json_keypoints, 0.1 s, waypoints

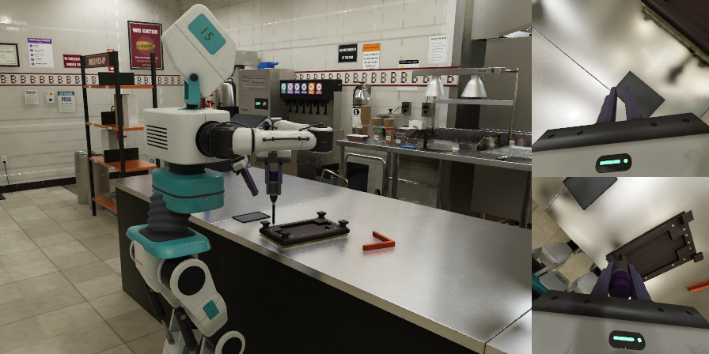R 378 -66 178, 0 0 -100, 71 -71 0, 33. L 472 196 111, 38 -20 -90, -66 -74 -12, 17. Base. Camera -669 -1424 588, 58 79 -20, 80 -60 0
{"right": {"points": [377.5, -66.8, 298.4, 359.1, -47.6, 178.4, 396.6, -85.1, 178.4]}, "left": {"points": [426.4, 219.1, 219.2, 460.5, 182.0, 108.8, 484.5, 209.2, 113.1]}, "base": [0.0, 0.0, 0.000]}

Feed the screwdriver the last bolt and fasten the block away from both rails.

{"right": {"points": [377.4, -67.1, 295.2, 370.7, -59.2, 175.2, 385.1, -73.4, 175.2]}, "left": {"points": [425.6, 218.7, 219.1, 460.3, 182.0, 108.7, 484.4, 209.2, 113.3]}, "base": [0.4, 0.0, 0.000]}
